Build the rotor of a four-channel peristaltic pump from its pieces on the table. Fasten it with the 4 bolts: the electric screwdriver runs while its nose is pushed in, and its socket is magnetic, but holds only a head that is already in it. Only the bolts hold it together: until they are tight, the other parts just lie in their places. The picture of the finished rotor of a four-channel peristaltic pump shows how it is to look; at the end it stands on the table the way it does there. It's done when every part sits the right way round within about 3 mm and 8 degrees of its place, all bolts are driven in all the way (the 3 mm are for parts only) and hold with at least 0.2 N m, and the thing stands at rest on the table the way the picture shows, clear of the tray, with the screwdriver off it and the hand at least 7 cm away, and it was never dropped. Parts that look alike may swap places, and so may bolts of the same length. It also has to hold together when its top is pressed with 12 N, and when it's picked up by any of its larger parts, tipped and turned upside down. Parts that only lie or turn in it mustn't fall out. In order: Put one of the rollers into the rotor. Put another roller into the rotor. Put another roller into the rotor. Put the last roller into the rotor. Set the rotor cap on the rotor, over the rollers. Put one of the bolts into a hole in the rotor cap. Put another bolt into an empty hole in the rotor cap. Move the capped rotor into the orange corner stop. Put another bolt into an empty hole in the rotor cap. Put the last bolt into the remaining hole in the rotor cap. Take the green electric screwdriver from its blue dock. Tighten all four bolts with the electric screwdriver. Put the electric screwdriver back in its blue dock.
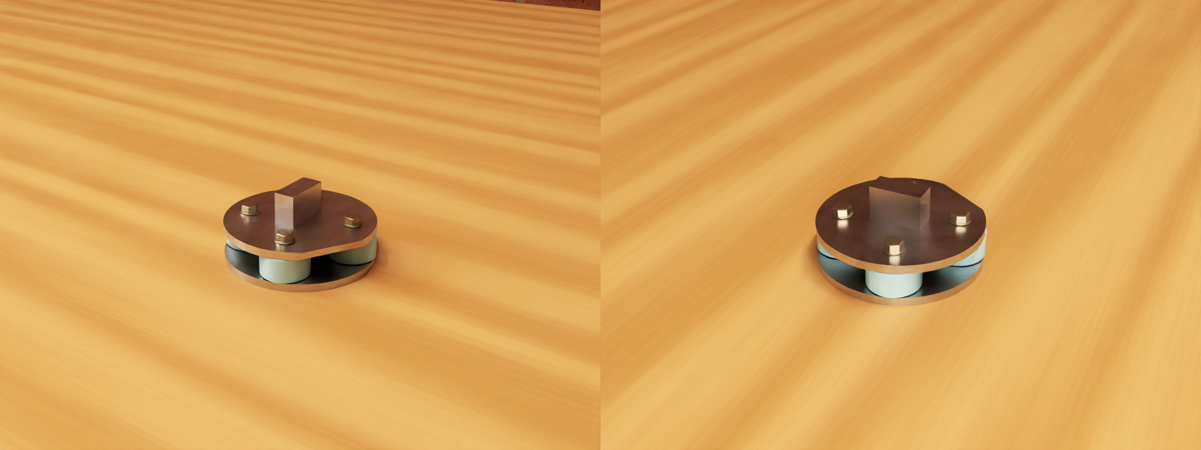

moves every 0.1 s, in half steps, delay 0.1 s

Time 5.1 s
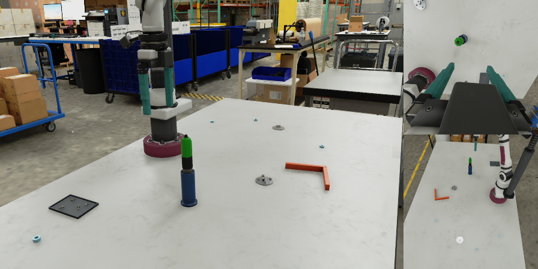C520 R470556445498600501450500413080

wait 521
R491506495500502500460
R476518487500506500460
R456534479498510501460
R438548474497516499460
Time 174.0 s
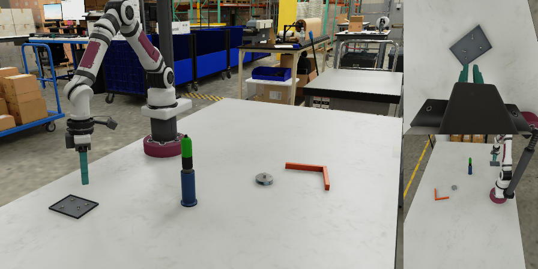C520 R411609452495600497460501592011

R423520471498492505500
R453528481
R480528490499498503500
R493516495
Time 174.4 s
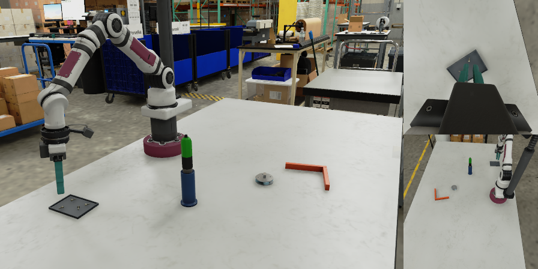C520 R397614447493600496456500590011

hold
hold
R500500500
hold
hold
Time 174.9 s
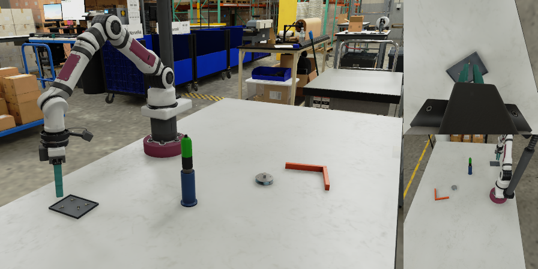C520 R397615447492600496456500590011

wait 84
R502512499
R506540499
R511558499
R511548499
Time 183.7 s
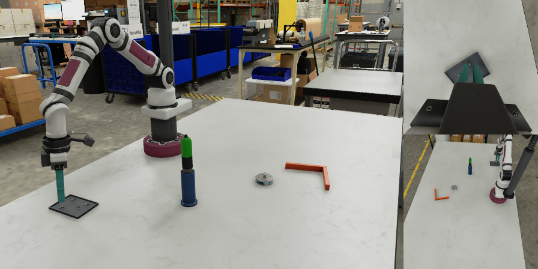C520 R398621447493600496456500590011

R505522502
R501504502
hold
hold
hold
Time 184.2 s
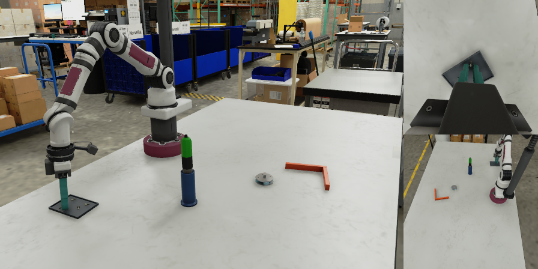C520 R399625447492600496456500590011

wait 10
R500500500500500500489
hold
hold
hold
hold
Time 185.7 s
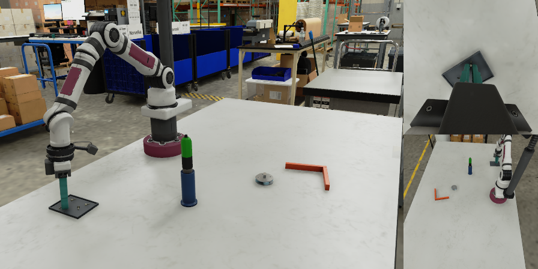C520 R399625447492600496456500590006

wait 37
R500496500
R503476501
R512454507
R539446521505500491500
R567450536509500482500
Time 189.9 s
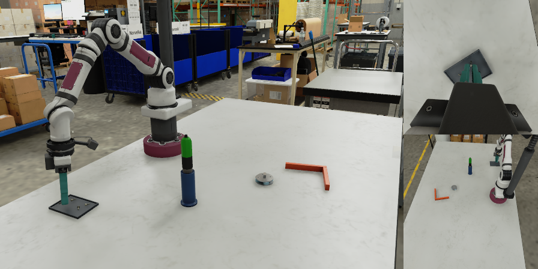C520 R400620448492600496456501590006

R585460545513500476500
R593468548514500473500
R594476547515500471500
R597478548515500468500
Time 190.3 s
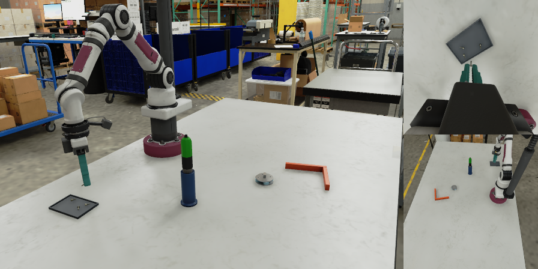C520 R417611457507600502456501590006

R597476548516500465500
R597476548517500463500
R596482546517502463500
R597486544515502463500
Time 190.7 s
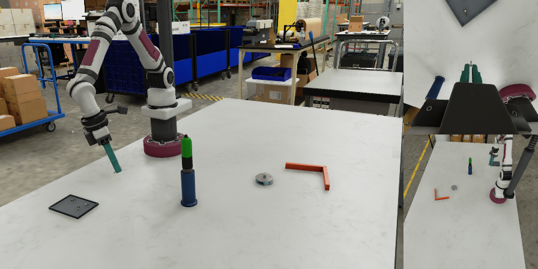C520 R438606467529595513456501590006

R597488539515504463500
R598490537517504463500
R600490531515504463500
R601492524515506466500
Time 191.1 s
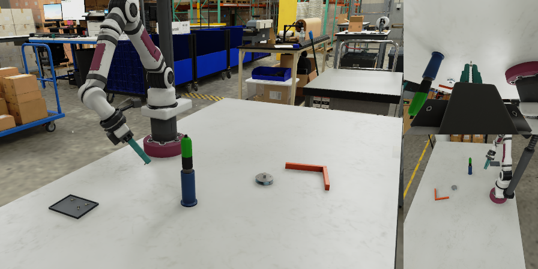C520 R459603476552582522459502591006

R603496519515508466500
R605500515513510467500
R605504509512512470500
R605508500510514471500
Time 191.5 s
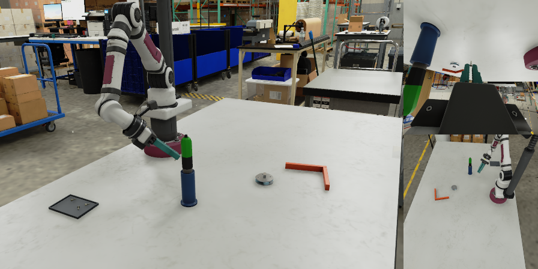C520 R482602480571565527464501593006

R606508497509514473500
R606508497508514476500
R605510500507516479500
R605514500506516481500
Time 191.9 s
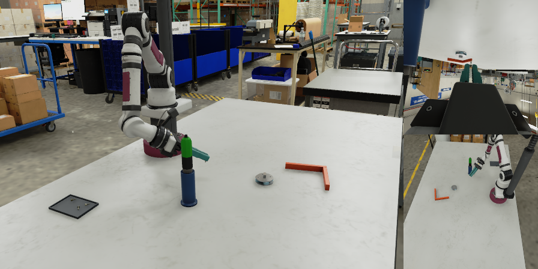C520 R505603480584549524472500596006

R605520500505516484500
R603526501502514486500
R589532501501514488500
R574536501503512492500
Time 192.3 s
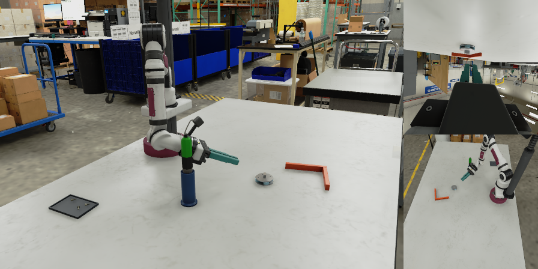C520 R528607480591537517482499598006

R553536503
R530534503
R514522502
hold
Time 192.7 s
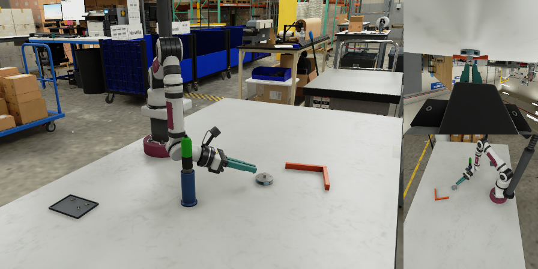C520 R540615480593533513487498599006

hold
hold
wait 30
R504502498
R513502498
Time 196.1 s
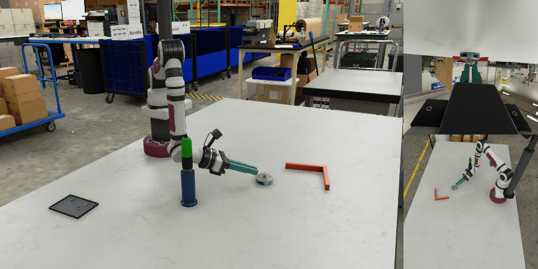C520 R541616480593534513487498599006

R517502498499500498500
R511502499
hold
hold
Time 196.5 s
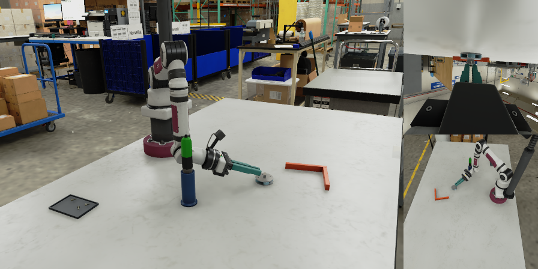C520 R543616480594533513487499599006

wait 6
R500502500
R500508500499500498500
R500510500498500496500
hold
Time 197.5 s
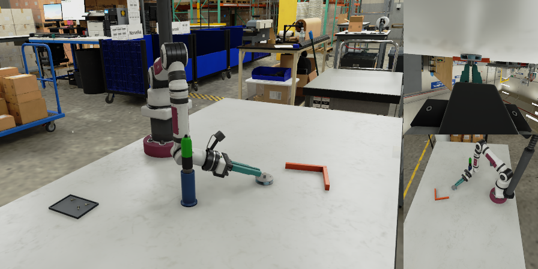C520 R543617480594532513487499599006

hold
hold
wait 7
R500502500499500498500
R500504500
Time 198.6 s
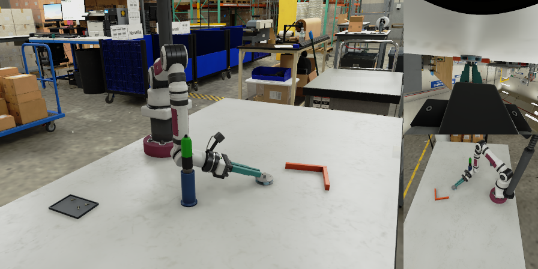C520 R543618480594531513487500599006

R500506500501500497500
hold
hold
hold
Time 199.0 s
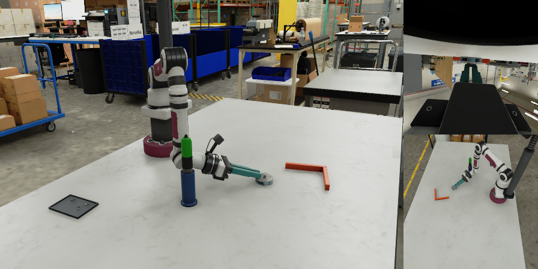C520 R543619480595530513487500599006

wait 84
R500500500500500500514
R500500500500500500504
hold
hold
R495492498
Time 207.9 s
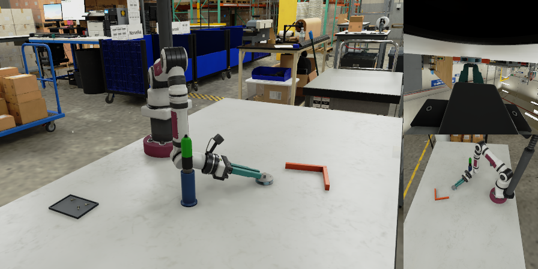C520 R543619480595530513487500599010

R483474497
R464462495498498501500
R434466492496494502500
R411476495494490505500
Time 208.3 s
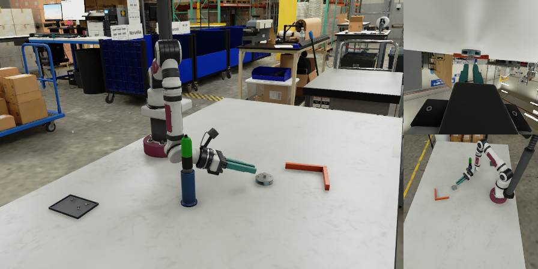C520 R537613479594531513486501599010

R400484496493488508500
R397490495491486509500
R395494496490484512500
R394494498488482517500
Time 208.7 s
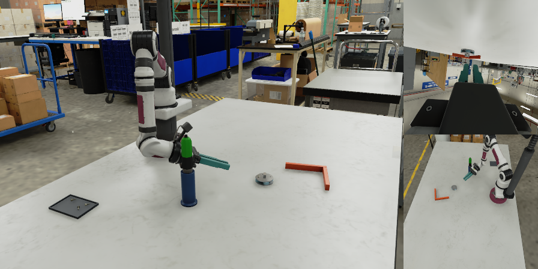C520 R515610478591537519478506597010

R392494497487482520500
R394498496486484520500
R396500493485486523500
R400500491486486527500
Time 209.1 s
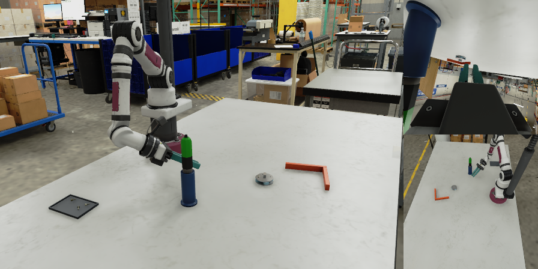C520 R492609478583551523466512593010

R397500486485486529500
R395500482484488530500
R395500480483488533500
R396500480484490535500
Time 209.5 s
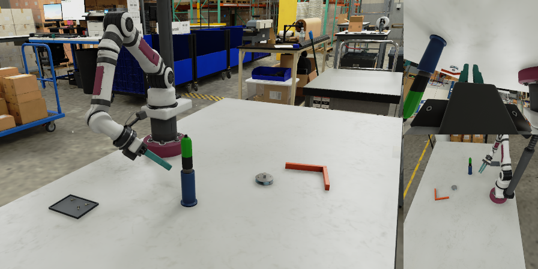C520 R469609475568570523456515588010

R400500478485492537500
R401500475485494537500
R398498470485494537500
R399498467487496537500
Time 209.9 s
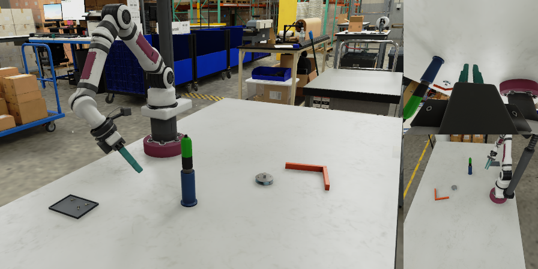C520 R447609470547587517448512584010

R401500466487496537500
R403502465488498535500
R401502466489498532500
R404504467491498531500
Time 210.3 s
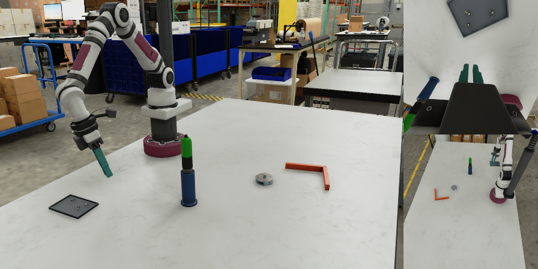C520 R425609463524597509444506582010

R411510468491500527500
R429518473493500521500
R456526484495500513500
R479526493497500508500
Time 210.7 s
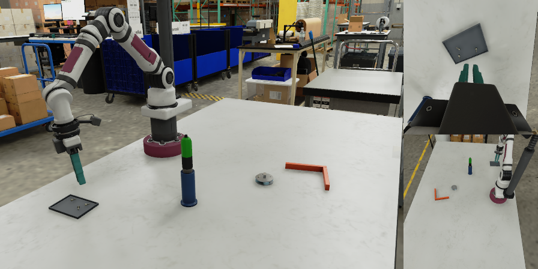C520 R408612457508600504443501582010

R492516497
hold
hold
hold
hold
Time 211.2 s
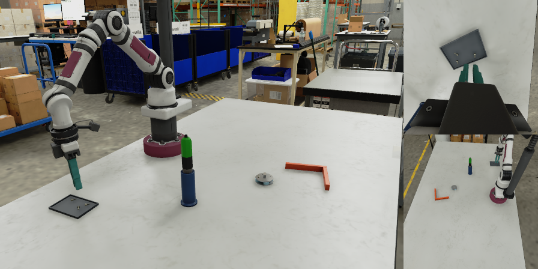C520 R407615456506600504443500582010

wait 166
R501498497500494500500
R501496493497482499500
R503496487496468500500
R504498485494454501500
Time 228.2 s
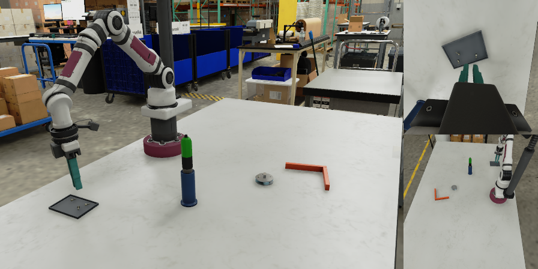C520 R407614455506600503435501576010

R504500485491446500500
R503500483491444500500
R503500483490442503500
R504500485491440504500
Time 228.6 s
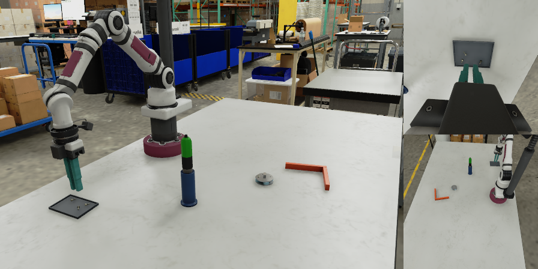C520 R407614451505600499410504544010

R505498487493442504500
R503498487493442504500
R502500486491446504500
R504502485493452504500
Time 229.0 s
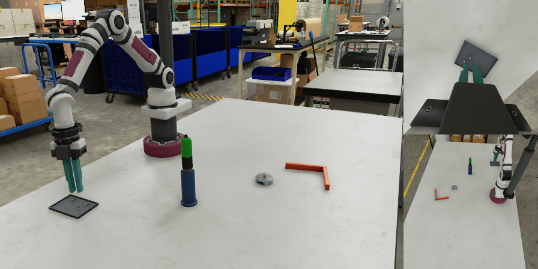C520 R407614448503600495400503501010

R505504487495460503500
R502506490495472504500
R502506495497484504500
hold
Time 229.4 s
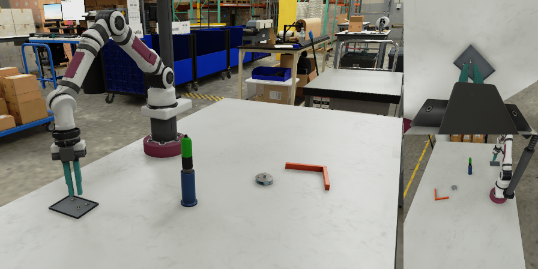C520 R408615445502600492403500475010

hold
hold
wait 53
R498514501
R497542504
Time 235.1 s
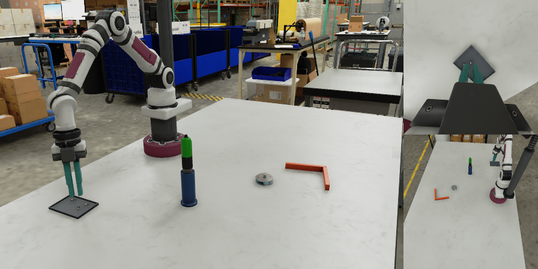C520 R408615445502600492403499474010

R498558505
R498544505
R499518503
hold
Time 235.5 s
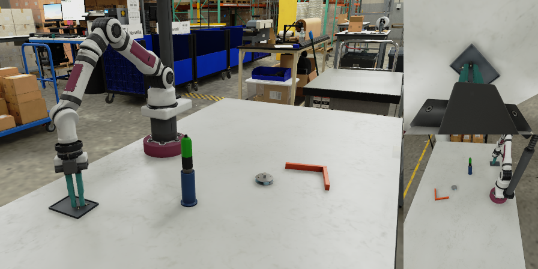C520 R408625445502600492403500474010

hold
R500500500
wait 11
R500500500500500500490
hold
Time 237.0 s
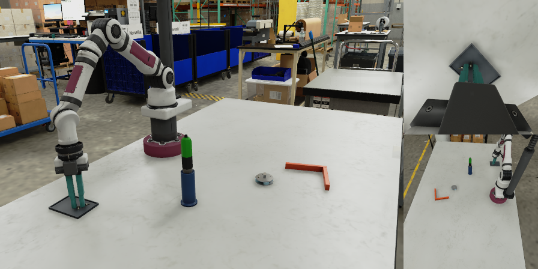C520 R408625445502600492403499474010

hold
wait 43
R502484504
R505460506
R526448516504488500500
